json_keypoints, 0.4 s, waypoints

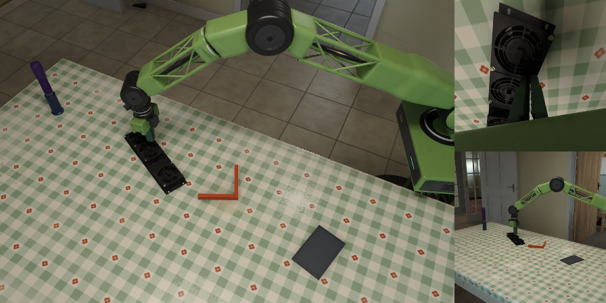R 1078 81 24, -5 2 -100, -27 -96 -1, 6. Base. Camera 717 953 1084, 6 -62 -78, -100 -10 0
{"arm": {"points": [1085.0, 78.9, 143.4, 1081.9, 93.8, 23.7, 1075.0, 68.9, 23.5]}, "base": [0.0, 0.0, 0.000]}

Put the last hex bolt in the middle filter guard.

{"arm": {"points": [1079.6, 71.2, 140.4, 1083.3, 83.1, 20.6, 1067.7, 70.3, 20.5]}, "base": [-0.1, 0.0, 0.000]}
